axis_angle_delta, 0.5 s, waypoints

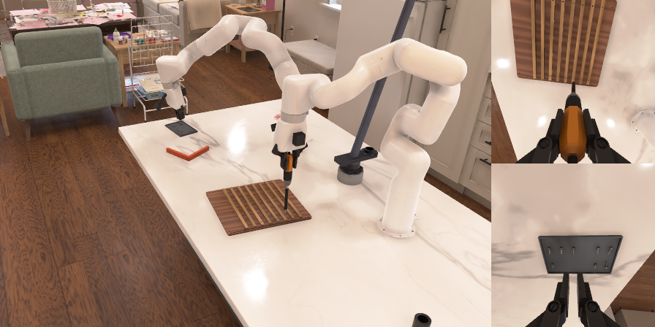R 453 -703 846, -23 -1 -97, 15 -99 -2, 11. L 382 127 995, 1 0 -100, -100 0 -1, 27. Camera 1141 1253 1740, -41 -77 -49, -89 46 2

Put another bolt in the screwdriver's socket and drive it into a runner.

right position: -0.1 0.0 -3.0; rotation: -0.04 -0.03 1.00 1.0
left position: 0.2 -0.4 -1.1; rotation: -0.51 -0.66 0.54 0.1; gripper: 0.1
